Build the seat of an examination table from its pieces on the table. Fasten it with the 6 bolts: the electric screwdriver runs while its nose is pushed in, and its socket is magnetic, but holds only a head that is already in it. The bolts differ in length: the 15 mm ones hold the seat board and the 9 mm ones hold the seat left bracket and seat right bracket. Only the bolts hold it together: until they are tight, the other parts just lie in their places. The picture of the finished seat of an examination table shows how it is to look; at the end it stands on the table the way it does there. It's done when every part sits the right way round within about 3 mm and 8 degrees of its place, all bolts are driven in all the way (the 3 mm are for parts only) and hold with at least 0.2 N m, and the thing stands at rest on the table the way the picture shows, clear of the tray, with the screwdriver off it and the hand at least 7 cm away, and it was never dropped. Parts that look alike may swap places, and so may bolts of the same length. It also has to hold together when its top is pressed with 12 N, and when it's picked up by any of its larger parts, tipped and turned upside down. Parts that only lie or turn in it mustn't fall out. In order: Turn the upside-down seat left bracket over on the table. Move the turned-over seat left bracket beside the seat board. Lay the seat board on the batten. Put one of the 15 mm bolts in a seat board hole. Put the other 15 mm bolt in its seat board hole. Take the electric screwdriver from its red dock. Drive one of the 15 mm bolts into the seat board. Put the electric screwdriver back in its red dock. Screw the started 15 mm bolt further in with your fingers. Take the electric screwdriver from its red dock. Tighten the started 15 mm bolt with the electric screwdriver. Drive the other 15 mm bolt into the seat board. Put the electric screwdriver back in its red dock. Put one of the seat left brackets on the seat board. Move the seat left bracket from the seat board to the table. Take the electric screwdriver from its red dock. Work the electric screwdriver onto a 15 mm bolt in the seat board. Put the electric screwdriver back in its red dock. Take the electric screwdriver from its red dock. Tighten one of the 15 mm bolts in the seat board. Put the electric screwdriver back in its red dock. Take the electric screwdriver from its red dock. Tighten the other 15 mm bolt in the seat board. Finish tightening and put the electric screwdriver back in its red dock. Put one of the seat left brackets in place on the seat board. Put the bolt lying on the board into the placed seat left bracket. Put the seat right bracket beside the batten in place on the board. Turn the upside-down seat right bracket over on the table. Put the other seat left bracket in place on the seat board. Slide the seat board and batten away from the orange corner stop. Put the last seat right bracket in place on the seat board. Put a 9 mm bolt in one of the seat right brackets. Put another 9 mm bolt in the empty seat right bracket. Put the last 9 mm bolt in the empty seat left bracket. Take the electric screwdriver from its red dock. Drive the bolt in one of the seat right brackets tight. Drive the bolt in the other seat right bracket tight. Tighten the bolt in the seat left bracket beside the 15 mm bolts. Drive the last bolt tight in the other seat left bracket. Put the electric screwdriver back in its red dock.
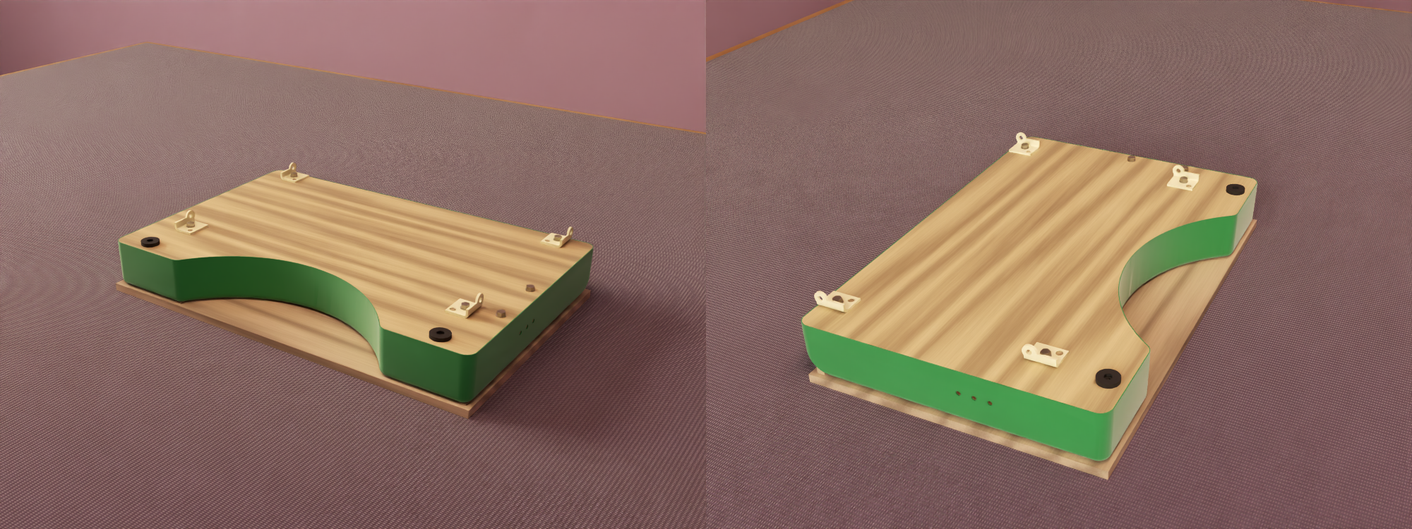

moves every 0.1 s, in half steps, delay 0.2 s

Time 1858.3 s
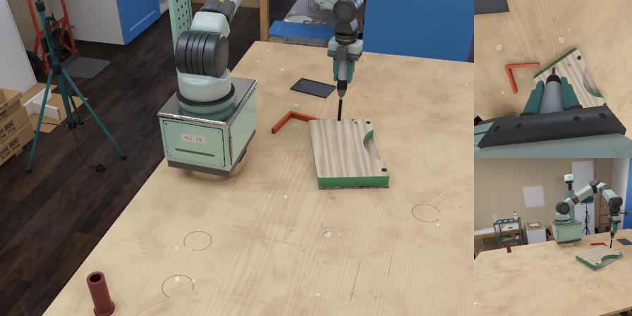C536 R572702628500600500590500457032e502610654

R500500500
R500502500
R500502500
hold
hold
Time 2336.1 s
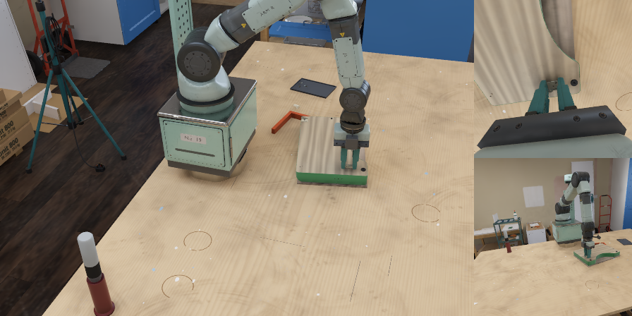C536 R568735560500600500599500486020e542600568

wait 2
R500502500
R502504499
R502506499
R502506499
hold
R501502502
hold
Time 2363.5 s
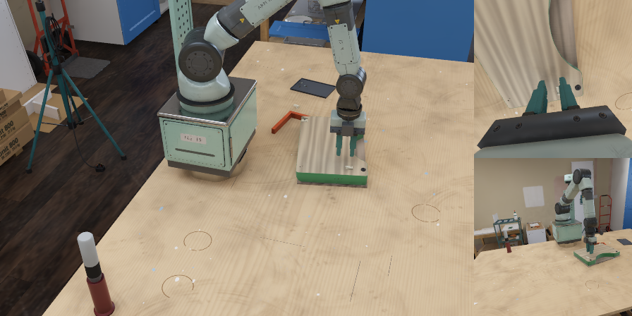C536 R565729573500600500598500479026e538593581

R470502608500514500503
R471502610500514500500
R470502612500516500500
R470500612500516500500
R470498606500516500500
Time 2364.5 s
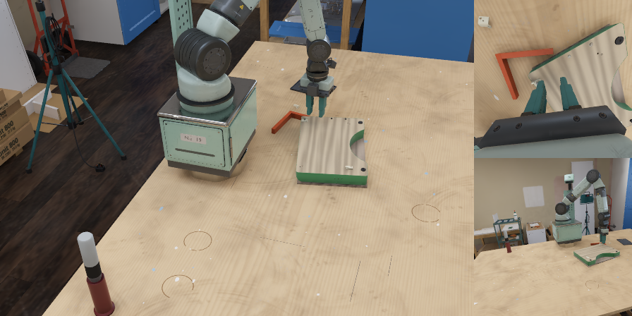C536 R550729629501600500588499453029e521594626

R474502600500516500497
R473504603500516500500e445522562
R475504598500514500500
R476504589502512499507
R482510568502508499500
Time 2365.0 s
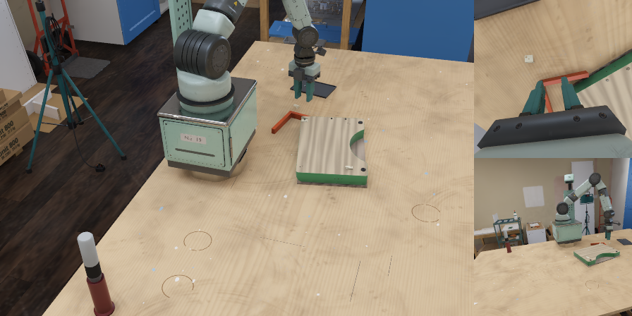C536 R543730656501600500581499441030e506600644

R490520537500506500500
R496522514
R499512504
hold
R500500500
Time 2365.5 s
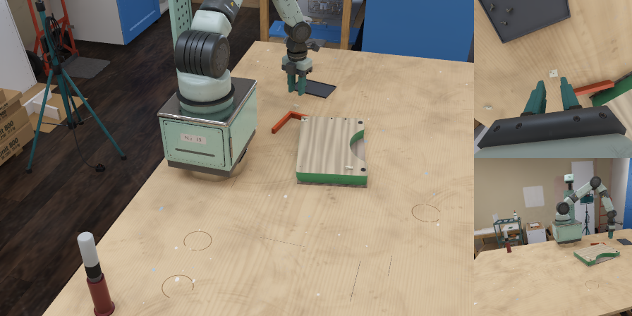C536 R539734668501600500577499436030e502605650

hold
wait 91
R500500500502494499500
R500502500504482499500
R502502499505464496500
R500502500506446492500
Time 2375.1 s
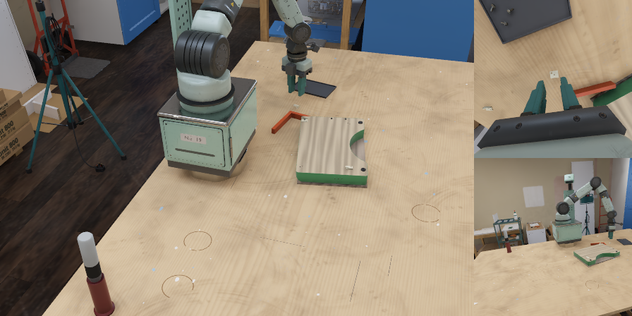C536 R539734668501600501579500439030e504604649

R499504498507434489500
R499504498507430489500
R501504497506430487500
R500504500505430485500
R500504500504430486500
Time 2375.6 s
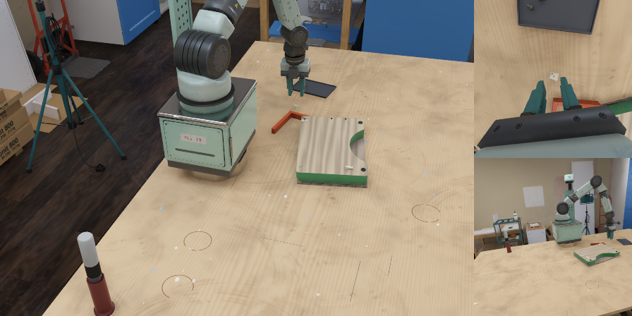C536 R539735667507599508599495485030e511601642

R500504500503430484500
R500504500502432482500
R499504498502430480500
R501504497500432481500
R499504498497430480500
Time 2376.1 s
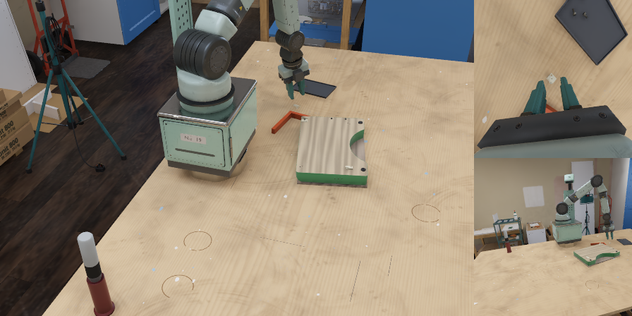C536 R539736667514598516587480545030e516601638

R500504500496432478500
R499504498498434475500
R499504498497434473500e478506523
R501504497495434474500
R500504500493434473500
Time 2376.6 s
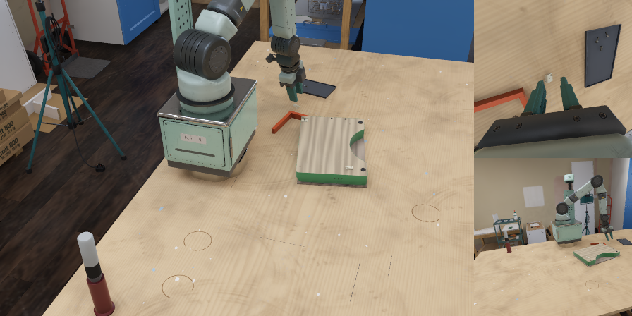C536 R539737667521595525539469586030e514602640

R499506498493436473500e462514537
R500506500492436471500
R502504499491436469500
R502504499491438467500
R500504500488438466500
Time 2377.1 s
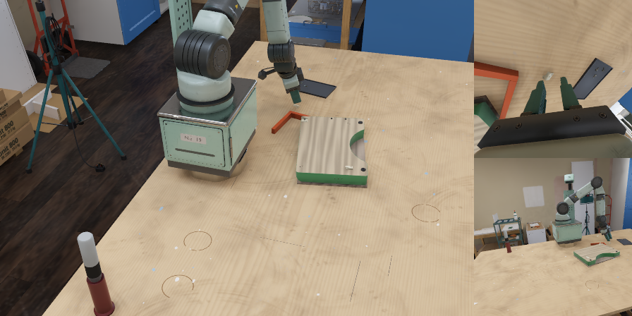C536 R539738667527591533477473593030e505606649

R499504498489442468500
R502506499489446470500e448538539
R502512499491460475500
R498522501495476485500
R497526499497490492500
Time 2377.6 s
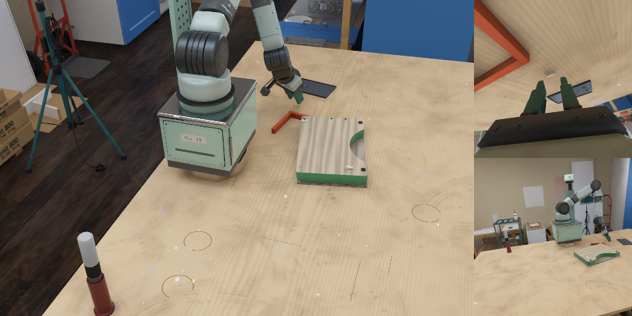C536 R540739667532586540428495569030e493615659

R500522500
R500514500
R500510500500500500500
R500508500
R500506500
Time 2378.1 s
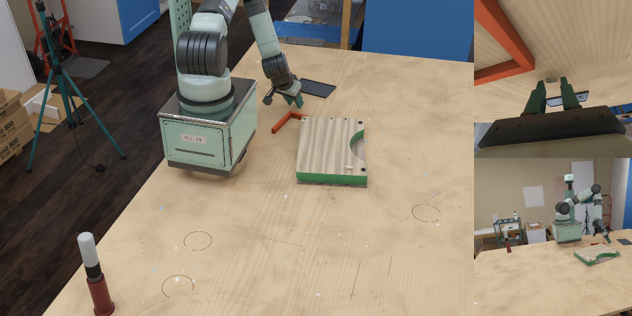C536 R539745667534585541423500564030e492621662

R500504500
hold
R500502500500500500469
hold
hold
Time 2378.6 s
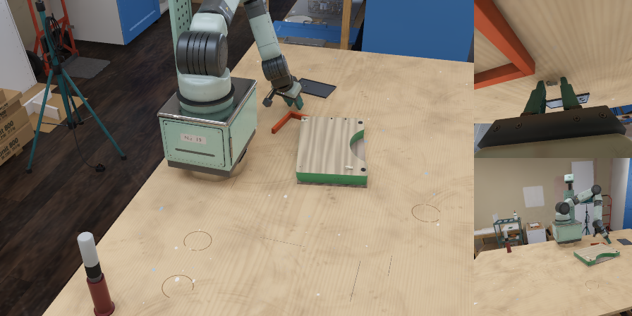C536 R539746667534585541423500564030e492622663

hold
hold
hold
hold
hold
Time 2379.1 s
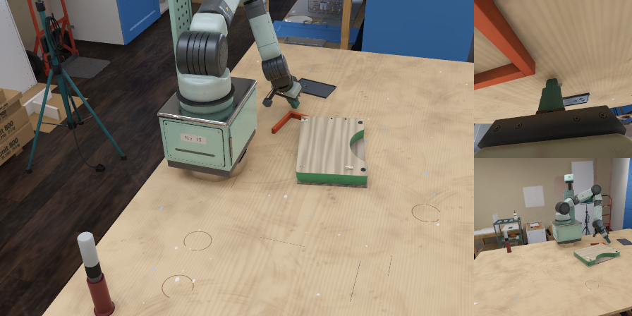C536 R539746667534585541423500564000e492622663

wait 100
R497490497
R490476491500500500514
R492468494491500510511
R499470503479500520525
R505474509471500525500
R504480511467500526500
R508484512468500524514
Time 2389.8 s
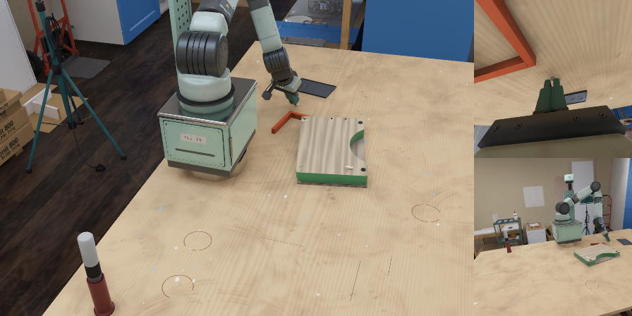C536 R538740666526591533423499564017e498608654

R515482512473500520500
R515482512478500516500
R508484512480500516506
R503488509483500517500
R503488508484500516500
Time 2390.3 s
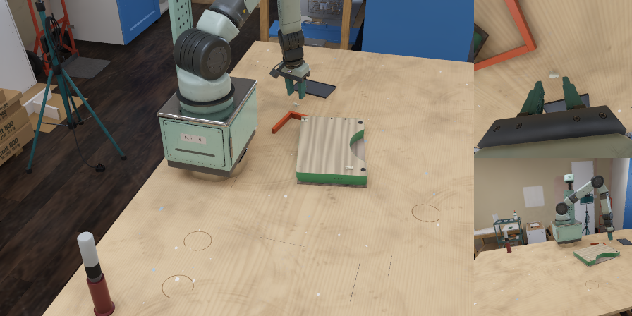C536 R540736669509599510423501564043e527604630

R501494504
R501498502497500503500
hold
hold
hold
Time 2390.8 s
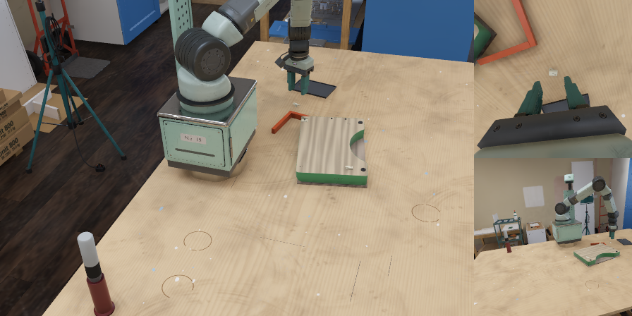C536 R541734670500600500423500564044e533607625

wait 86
R500500500500500500497
R499504498502502495507
R499506498508506487490
R498508501511510483494e454478537
R498508501513510483500
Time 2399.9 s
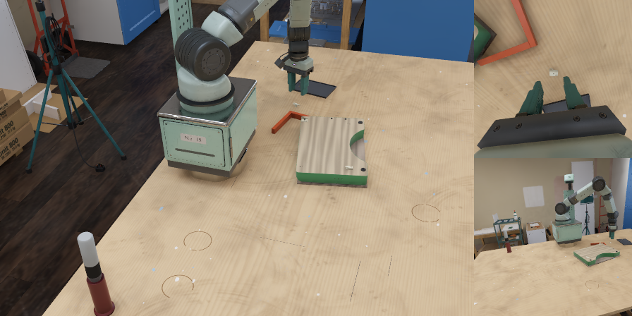C536 R541735670504600503424501565041e530606628

R499510498513510483500
R495512498513510483500
R497506499512510485500
R501498502509506490500
hold
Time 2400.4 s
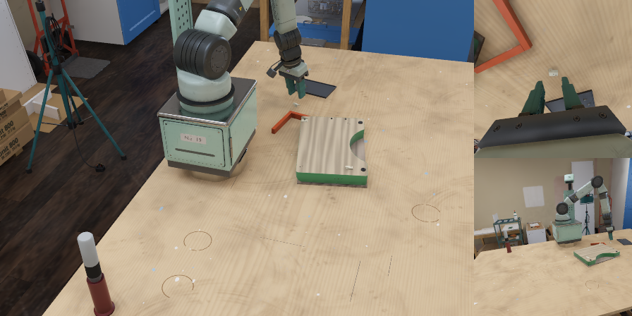C536 R540737670519597513431504572035e508603645

Re502500499
R500502500499500498496
R497508499507506491500e451516534
R495512498519512481500
R497512499527516474500e378558575
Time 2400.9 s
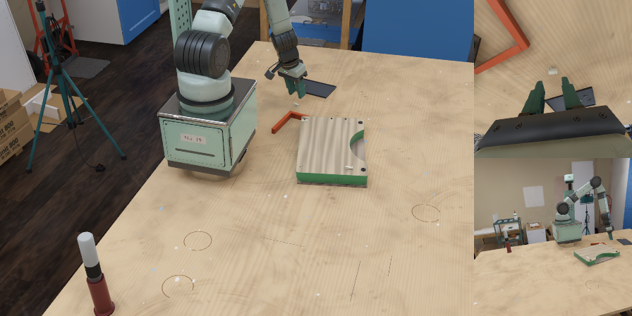C536 R540737670523596516433504574032e501604650

R497514499529516473500
R501518497524514479500
R501522497514506486500e454558531
R499524498
R500520500
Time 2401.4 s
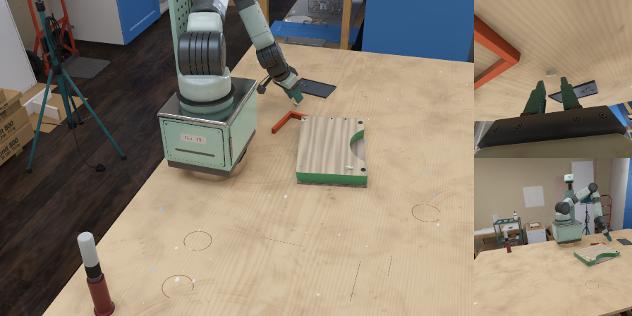C536 R540741670543585531442500582031e479619664

R500514500
R500510500
R500508500
R498506501
R500504500
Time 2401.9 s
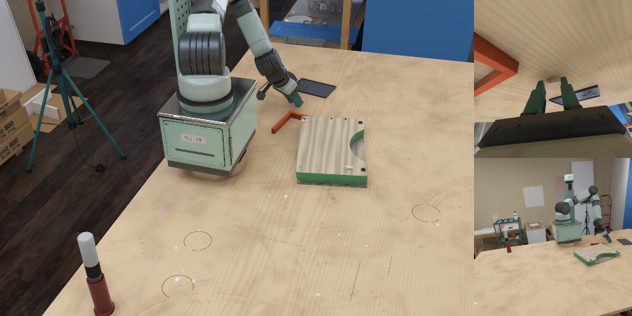C536 R540745670544585531442500582031e478624666

R500504500
R500504500500500500469
hold
hold
hold
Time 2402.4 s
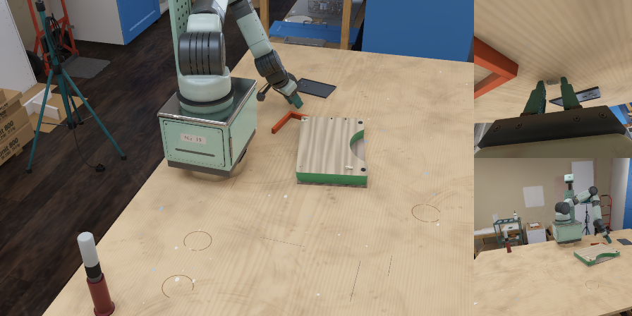C536 R540746669544584531442500582022e478624666

R500502500
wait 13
R500500500
R500486500502502506500
R498472501503506514500
R498478501505514532500e592430453
R496492501508518548500
R498500501510520554500e663444409
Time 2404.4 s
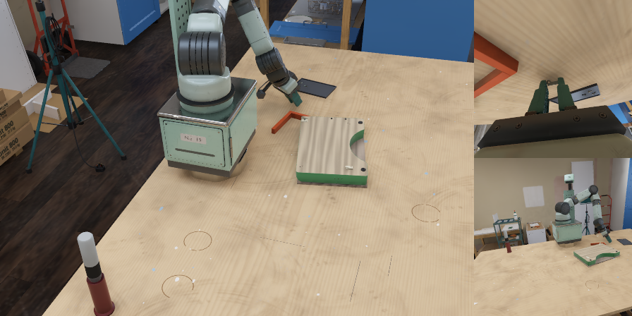C536 R539742670539587531445495583021e487616662

R499500503509520550500
R499500503506518547500
R500500500503516539500
R500500500502512531500
R496502501502512529500
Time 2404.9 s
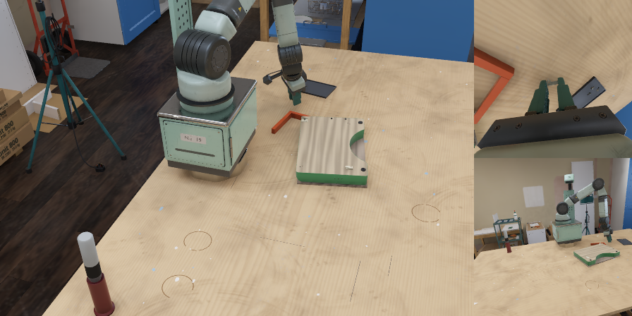C536 R539743670506594533468470590021e524608636

R501502502502512529500
R503500501501514534500e624600321
R503496501500518542500
R496496501501520551500
R498496501499522558500
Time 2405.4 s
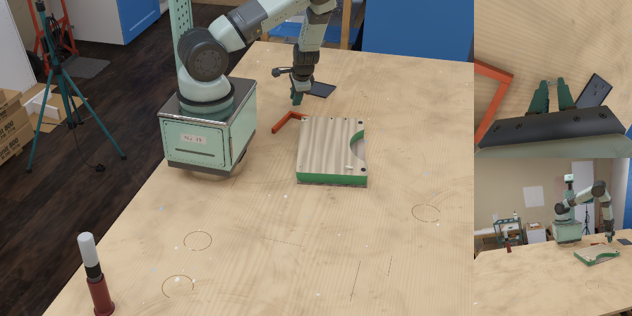C536 R539743670484593534488464592021e554626597

R498496501495522563500
R497494503493520564500
R497494503490520563500
R497494503488518563500
R499494503488514562500
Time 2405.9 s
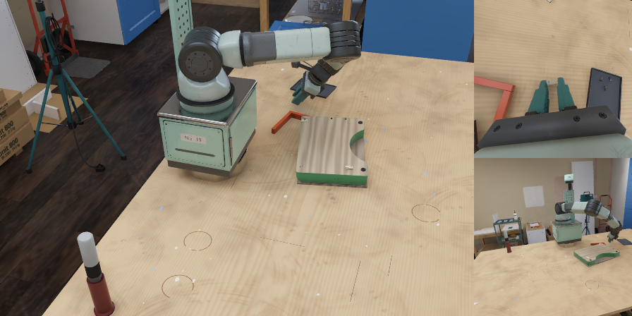C536 R538742670446575538524471593021e560656580

R500494500486510556500e489574517
R500496500488508544500
R500508500491504529500
R498518501495502517500
R498518501
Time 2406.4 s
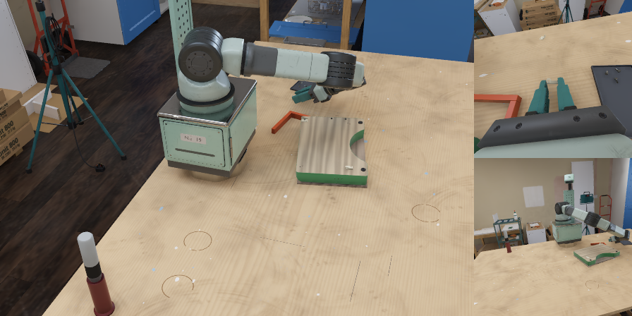C536 R539740670420547538542497591020e557673583

R501514502
R501510502
R500508500
R500506500
R500504500
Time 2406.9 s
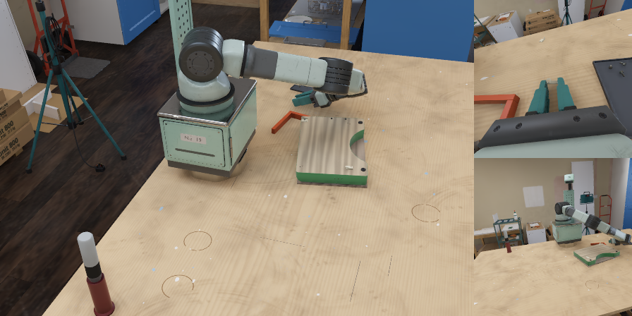C536 R539744671418544538542500591020e556676585

R500502500
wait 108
R500502500500500500514
R500502500500500500509
hold
R499502498
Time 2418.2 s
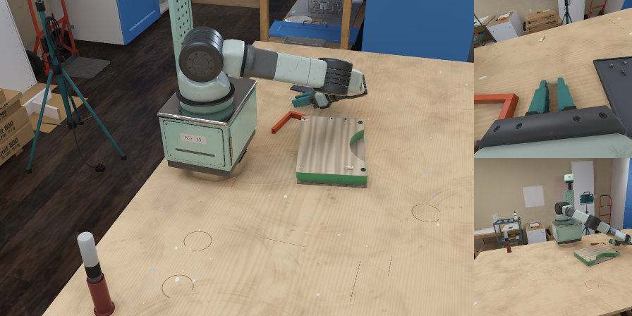C536 R539744671418543538542500591021e556676586

hold
R500502500499500498500
R500500500
R500486500
R500468500499500496500
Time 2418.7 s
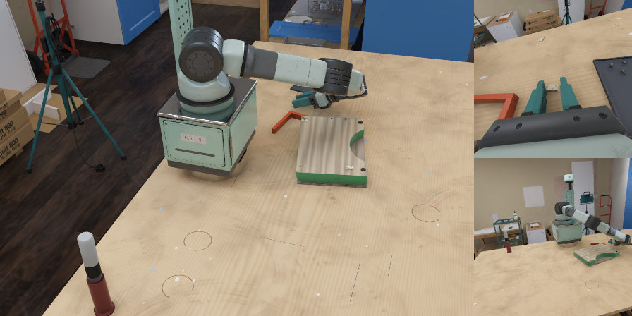C536 R539744671418544538542500591029e556676585

R498460501490498482500
R496468501477496466504
R496480499471496453500e511378526
R497490499469496447500
R499494498469498443500
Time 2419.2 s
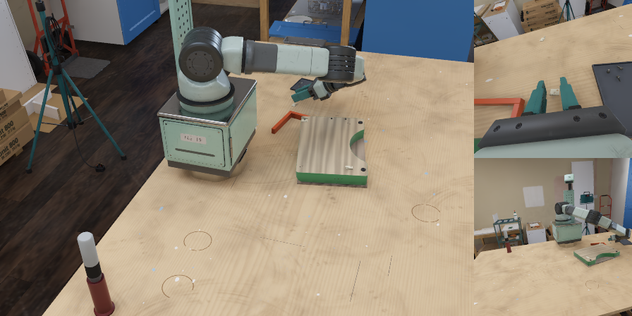C536 R538737671427560531541503591030e559657587

R500494500471498440500e472362576
R504494499475498441500
R504490501477498440500
R504490501481498445503
R503490501485500452500
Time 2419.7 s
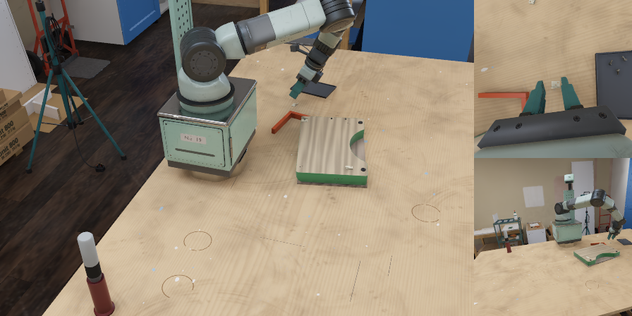C536 R538736670466594510541505591033e550623607

R503492501491500463495e433440570
R503494501493500475500
R503498501495500487500
R501498502
hold
